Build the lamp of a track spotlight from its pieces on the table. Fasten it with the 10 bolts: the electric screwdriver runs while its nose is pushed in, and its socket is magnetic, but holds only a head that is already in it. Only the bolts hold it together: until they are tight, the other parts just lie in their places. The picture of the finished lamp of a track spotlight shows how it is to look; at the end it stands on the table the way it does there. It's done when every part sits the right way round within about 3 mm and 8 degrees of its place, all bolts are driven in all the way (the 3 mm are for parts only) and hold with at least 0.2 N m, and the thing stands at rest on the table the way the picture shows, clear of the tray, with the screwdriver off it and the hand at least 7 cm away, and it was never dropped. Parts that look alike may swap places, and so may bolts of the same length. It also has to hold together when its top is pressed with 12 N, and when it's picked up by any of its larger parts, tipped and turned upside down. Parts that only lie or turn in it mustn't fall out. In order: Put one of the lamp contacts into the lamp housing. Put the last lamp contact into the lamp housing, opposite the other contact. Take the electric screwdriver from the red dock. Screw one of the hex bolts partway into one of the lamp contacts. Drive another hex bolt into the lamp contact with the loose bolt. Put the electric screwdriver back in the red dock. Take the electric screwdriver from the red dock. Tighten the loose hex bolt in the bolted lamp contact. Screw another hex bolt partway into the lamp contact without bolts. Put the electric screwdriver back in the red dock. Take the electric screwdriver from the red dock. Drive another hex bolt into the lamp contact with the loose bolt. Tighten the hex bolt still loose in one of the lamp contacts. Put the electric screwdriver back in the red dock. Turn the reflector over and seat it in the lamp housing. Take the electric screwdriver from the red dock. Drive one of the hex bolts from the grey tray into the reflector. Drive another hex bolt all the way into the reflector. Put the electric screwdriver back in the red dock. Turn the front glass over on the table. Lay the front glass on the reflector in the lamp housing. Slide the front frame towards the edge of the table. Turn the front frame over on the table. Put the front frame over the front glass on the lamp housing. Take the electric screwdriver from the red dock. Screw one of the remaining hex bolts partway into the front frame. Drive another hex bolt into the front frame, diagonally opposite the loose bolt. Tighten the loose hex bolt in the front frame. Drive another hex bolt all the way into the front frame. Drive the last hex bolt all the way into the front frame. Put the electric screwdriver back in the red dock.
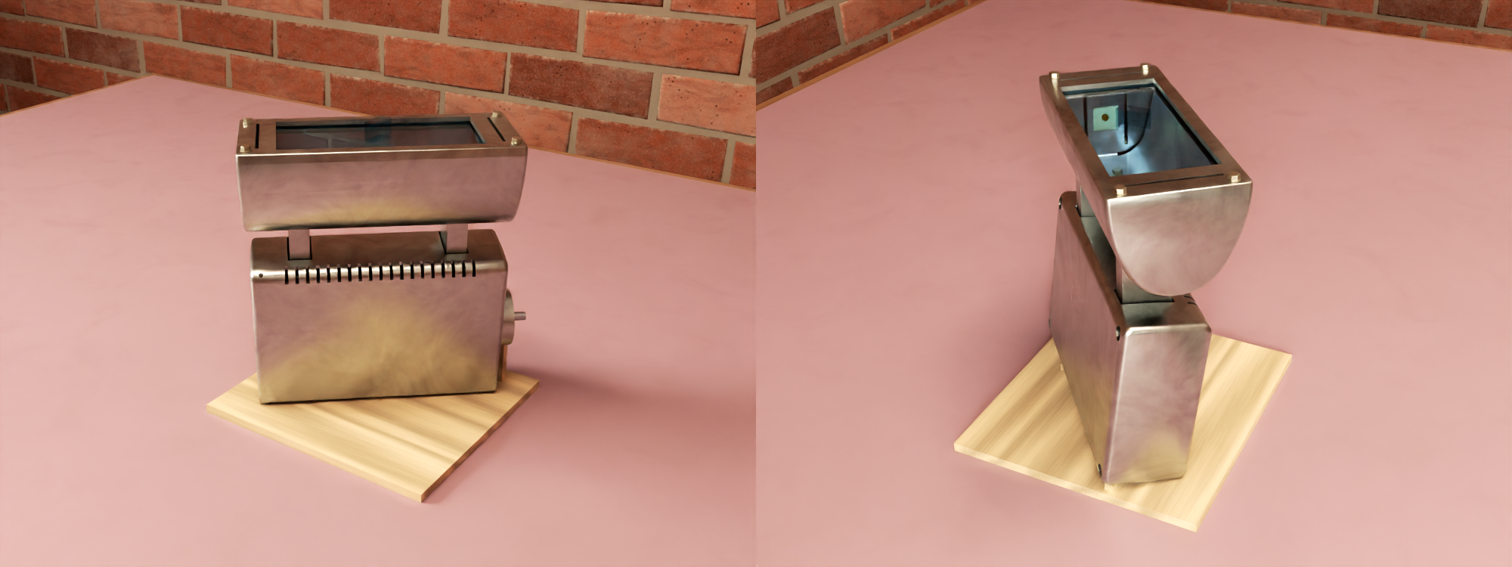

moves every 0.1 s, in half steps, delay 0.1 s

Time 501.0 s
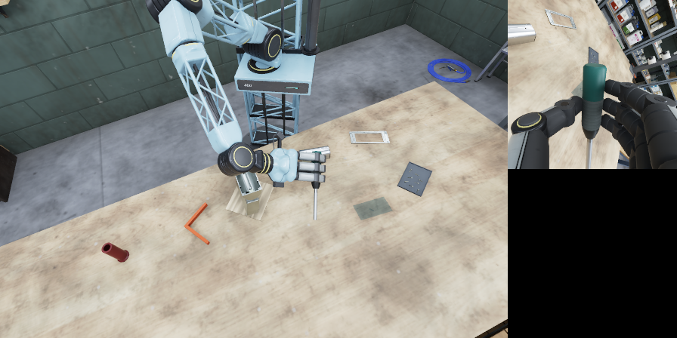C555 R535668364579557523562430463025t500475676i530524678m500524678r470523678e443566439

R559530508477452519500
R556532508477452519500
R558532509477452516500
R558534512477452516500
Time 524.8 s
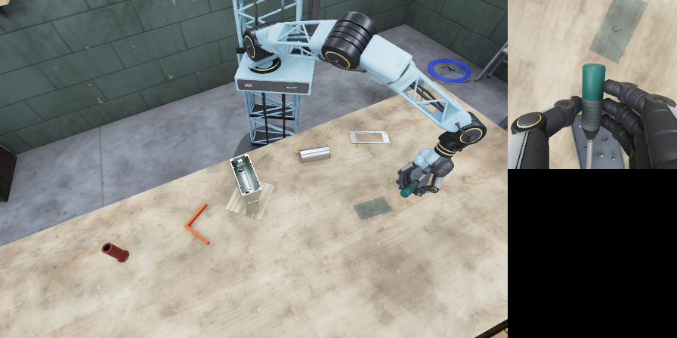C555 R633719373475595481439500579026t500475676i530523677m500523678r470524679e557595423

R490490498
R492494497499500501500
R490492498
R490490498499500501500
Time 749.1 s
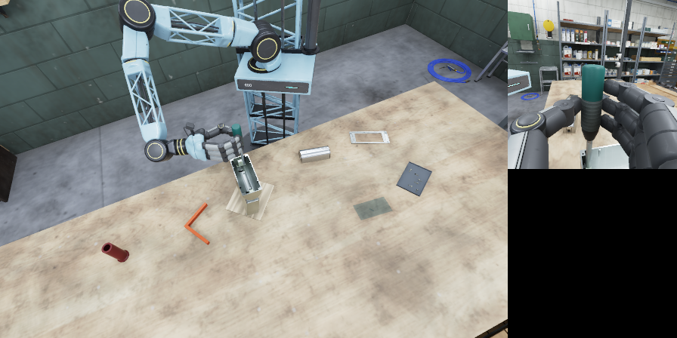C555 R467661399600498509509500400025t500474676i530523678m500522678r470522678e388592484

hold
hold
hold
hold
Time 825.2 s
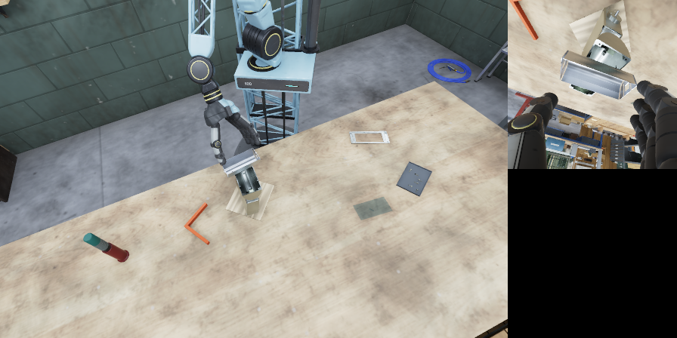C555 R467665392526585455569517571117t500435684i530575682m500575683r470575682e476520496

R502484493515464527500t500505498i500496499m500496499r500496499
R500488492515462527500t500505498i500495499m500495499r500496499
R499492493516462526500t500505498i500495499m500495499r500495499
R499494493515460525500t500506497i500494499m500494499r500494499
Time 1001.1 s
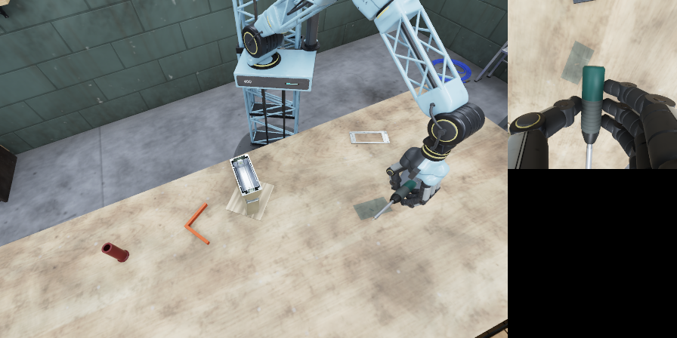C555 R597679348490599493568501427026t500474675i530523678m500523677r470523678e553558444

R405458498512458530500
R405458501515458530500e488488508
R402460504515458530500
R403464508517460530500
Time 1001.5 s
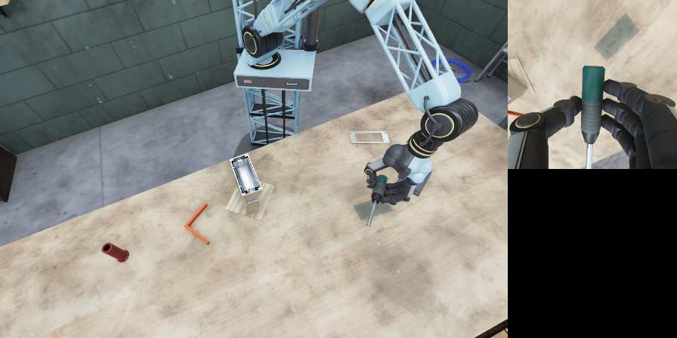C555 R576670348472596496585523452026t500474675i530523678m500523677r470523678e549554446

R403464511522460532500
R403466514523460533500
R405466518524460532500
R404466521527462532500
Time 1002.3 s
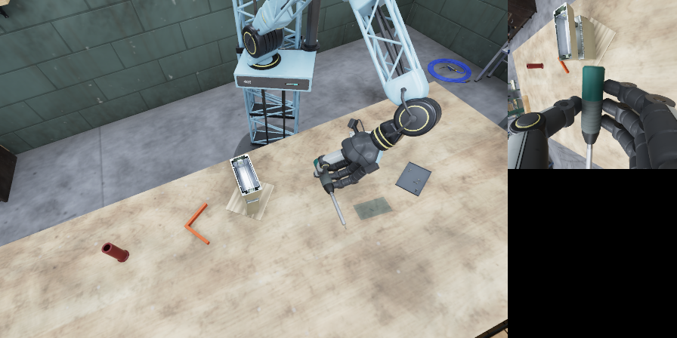C555 R534656356434575501573565520026t500474675i530523678m500523677r470523678e542547449

R413476532537470534500
R415478535538472532500
R417478537540474534500e501496507
R418478538543478534500
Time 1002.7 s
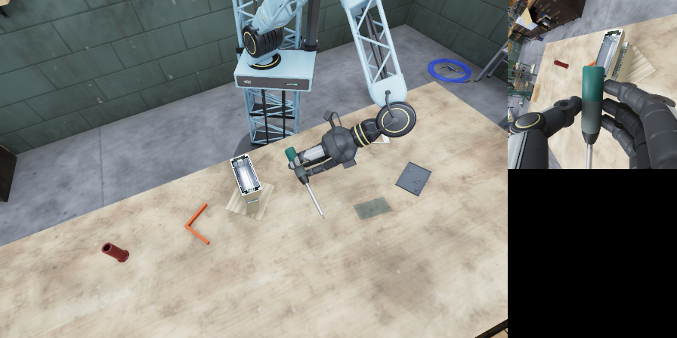C555 R515651363418557502549569554026t500474675i530523678m500523677r470523678e540545451

R422480540544480533500
R424482541544482533500
R425484545545484534500
R428488548545488534500
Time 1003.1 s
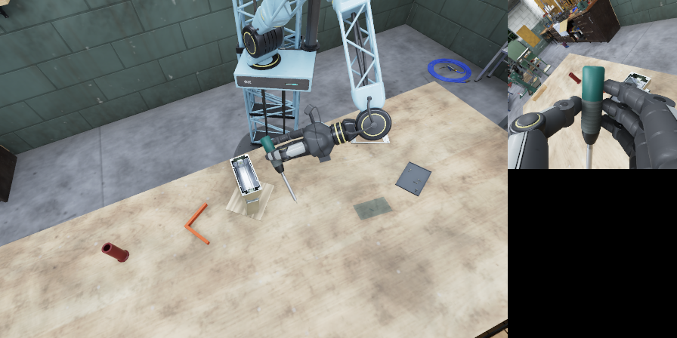C555 R497646371406534504524555580026t500474675i530523678m500523677r470523678e540544451

R430490551547490533500
R433492551547492533500
R437496547546496531500
R445500543540498528500
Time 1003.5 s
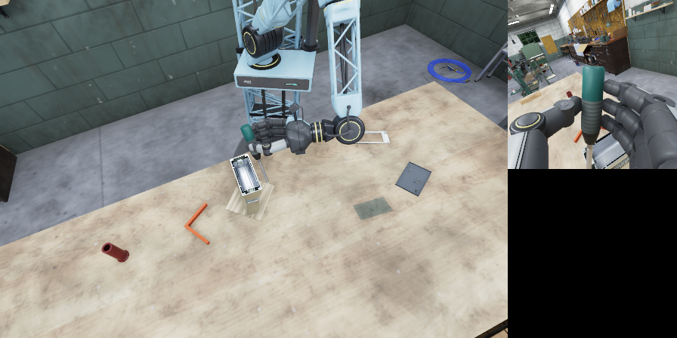C555 R482644382401510504507527596026t500474675i530523678m500523677r470523678e540546449

R453504538533498524500
R465506533526500519500
R475508523518500513500
R484508512512500508500
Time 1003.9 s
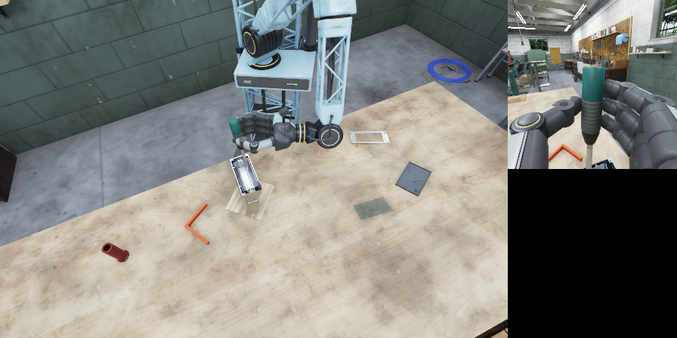C555 R473644389400492503503505600026t500474675i530523678m500523677r470523677e541550445

R491506508
R497504503501502501500
hold
R499500501500500500500
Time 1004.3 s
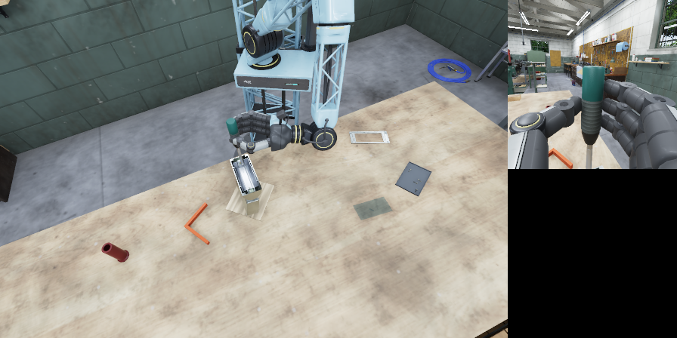C555 R471646391401490503503501600026t500474675i530523678m500523677r470523677e542551444

R499498501
hold
hold
hold
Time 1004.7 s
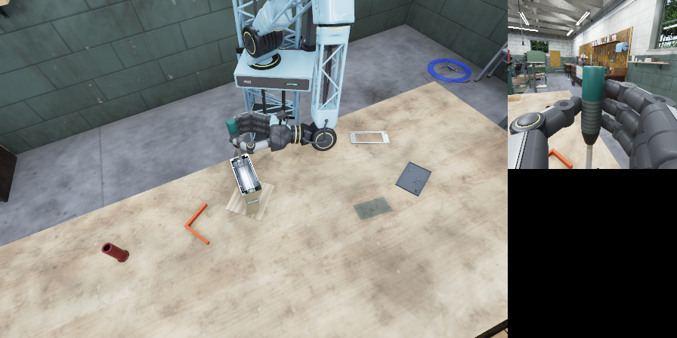C555 R471646391401490503503501600026t500474675i530523678m500523677r470523677e542551444

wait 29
Rr500488496
hold
hold
hold
R500504500501500501500
R500510500
R500520500501500504500
R500528500
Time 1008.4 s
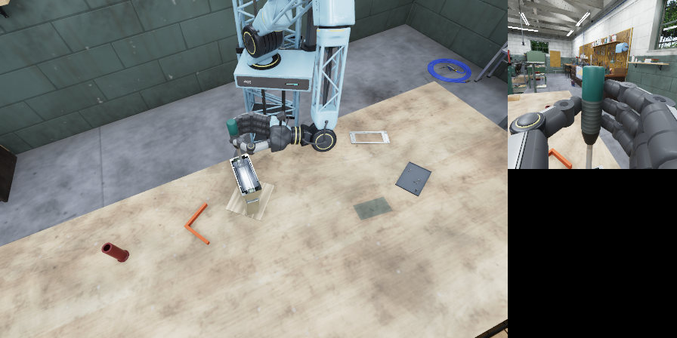C555 R471647390401489503503501600026t500474675i530523678m500523677r470523677e543553442

R500534500
R500536500
R500532503
R500526500
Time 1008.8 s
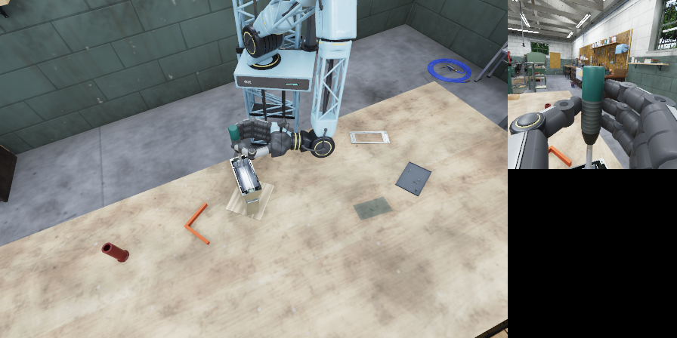C555 R472655391401487503503500600026t500474675i530523678m500523677r470523677e545559437

R500514500
R500506500
hold
Ri500487496
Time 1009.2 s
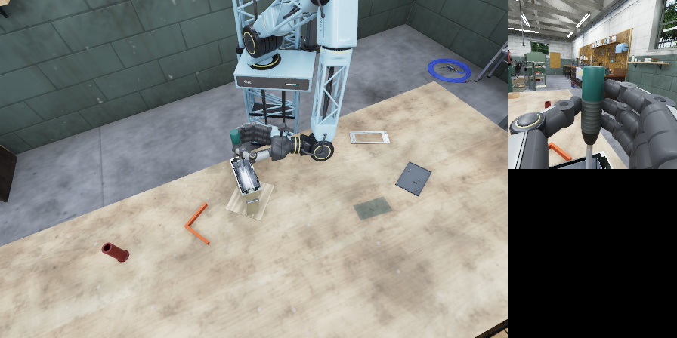C555 R472658391401487503503500600026t500474675i530523678m500523677r470523677e546561436

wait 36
R499500501
R499502501
R499502501
R500502500
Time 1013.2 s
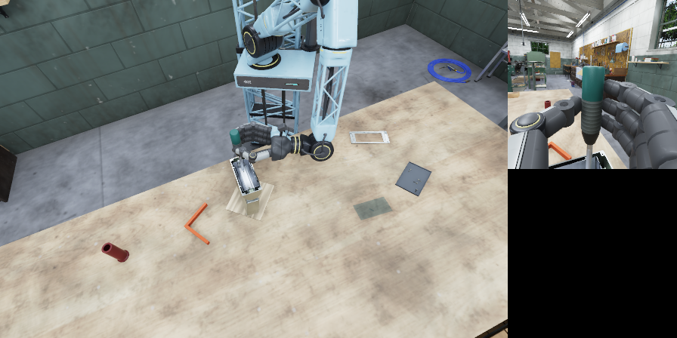C555 R472658391401488503503500600026t500474675i530523678m500523677r470523677e546561436

R501502501
R501502501
R499502501
R499504501
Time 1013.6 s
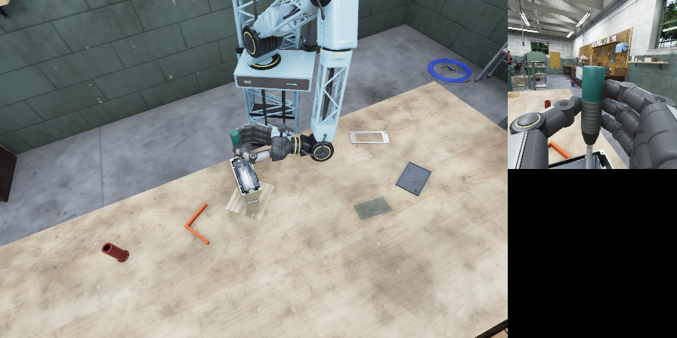C555 R472659391401488503503500600026t500474675i530523678m500523677r470523677e546562436

R500504500
R500504500
R500504500
R500504500
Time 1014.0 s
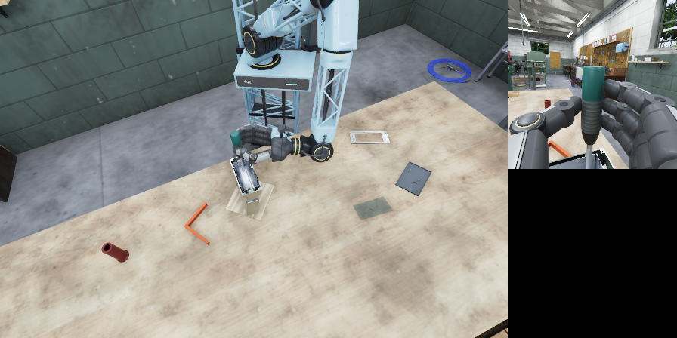C555 R472660391401488503503500600026t500474675i530523678m500523677r470523677e546563435

R500502500
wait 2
R500502500
hold
R500498500
hold
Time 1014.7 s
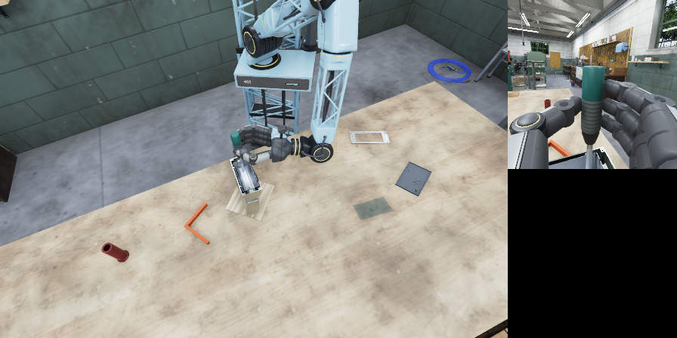C555 R472660391401488503503500600026t500474675i530523678m500523677r470523677e546563435

hold
hold
hold
hold
Ri500487495
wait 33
R499500501
R499502501
R500506500
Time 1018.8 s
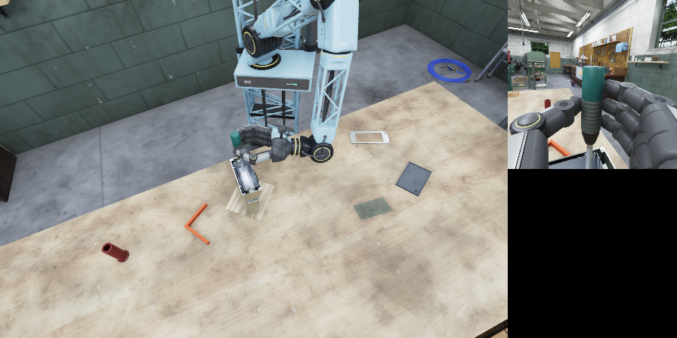C555 R472661391401488503503500600026t500474675i530523678m500523677r470523677e546563435

R500508500i500487496
R500510500
hold
hold
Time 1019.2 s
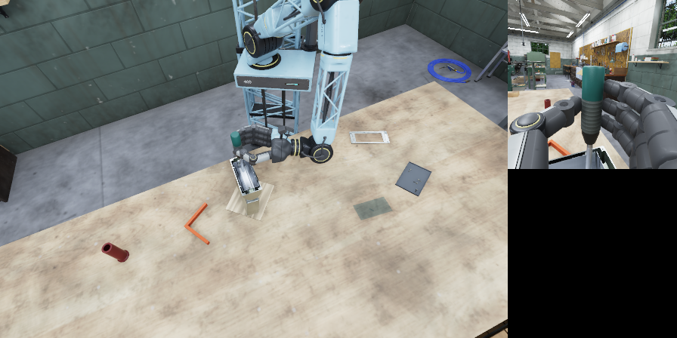C555 R472661391401487503503500600026t500474675i530523678m500523677r470523677e547564434

hold
hold
hold
hold
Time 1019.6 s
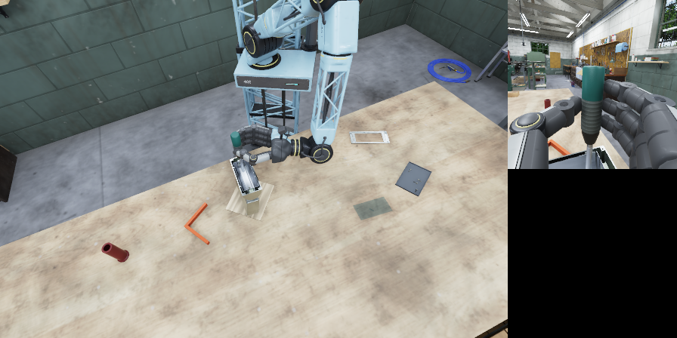C555 R472661391401487503503500600026t500474675i530523678m500523677r470523677e547564434

hold
hold
hold
hold
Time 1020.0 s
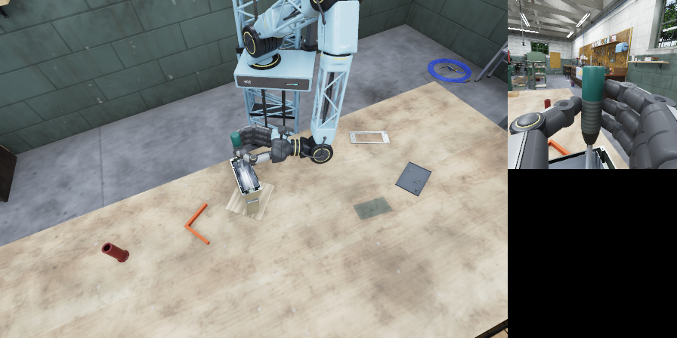C555 R472661391401487503503500600026t500474675i530523678m500523677r470523677e547564434

hold
hold
hold
hold
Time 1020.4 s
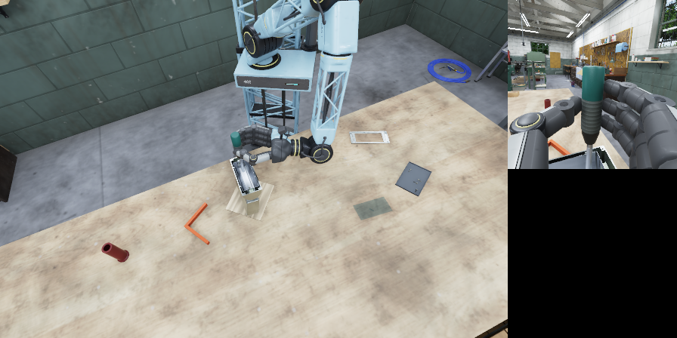C555 R472661391401487503503500600026t500474675i530523678m500523677r470523677e547564434

hold
R500506500
hold
R500504500
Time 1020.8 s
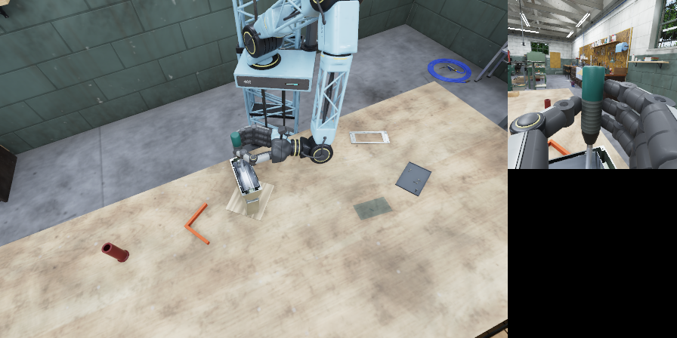C555 R472662391401487503503500600026t500474675i530523678m500523677r470523677e547564434

hold
hold
hold
R500506500
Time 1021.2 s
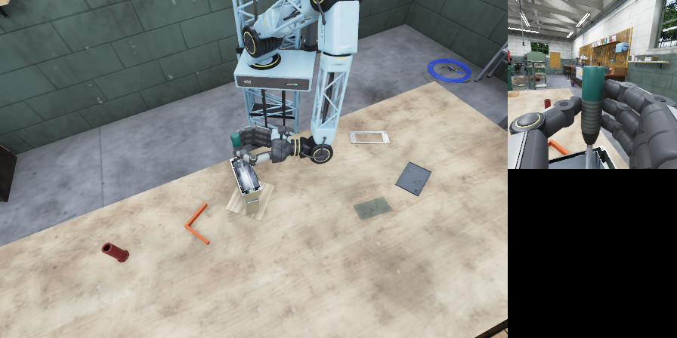C555 R472662391401487503503500600026t500474675i530523678m500523677r470523677e547564434

hold
R500504500
hold
hold
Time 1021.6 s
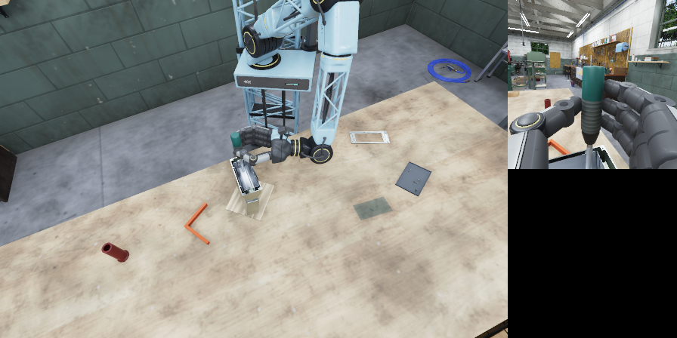C555 R472662391401487503503500600026t500474675i530523678m500523677r470523677e547564434

R500506500
hold
R500504500
hold
